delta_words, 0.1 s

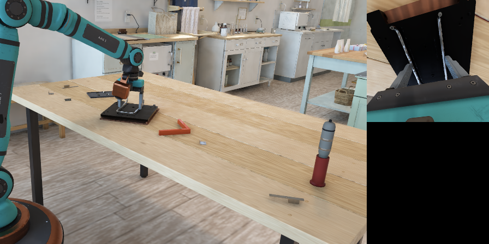R -208 492 1624, 0 100 0, 99 0 -15, 84. Base. Camera 1297, 2 32 95, 100 -7 0

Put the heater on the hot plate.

R right 3 down 4 near 1 close 10
